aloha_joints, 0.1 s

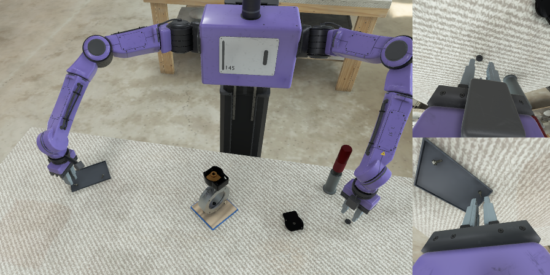R joints 102 68 37 62 -49 -66 105, 464 -622 40, -1 -5 -100, 98 -18 -1, 16. L joints 119 40 17 90 -43 -49 -12, 515 369 58, 0 0 -100, -69 -72 0, 29. Torso joints 761. Camera 1136 -6 1008, -69 -10 -72, -12 99 -3
[2.081, 0.693, 0.300, 1.567, -0.751, -0.859, -0.204, 0.31, 1.781, 1.183, 0.654, 1.088, -0.858, -1.159, 1.829, 0.17, 0.761]

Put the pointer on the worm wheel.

[2.060, 0.700, 0.295, 1.542, -0.743, -0.849, -0.202, 0.31, 1.779, 1.183, 0.655, 1.086, -0.857, -1.159, 1.827, 0.17, 0.761]
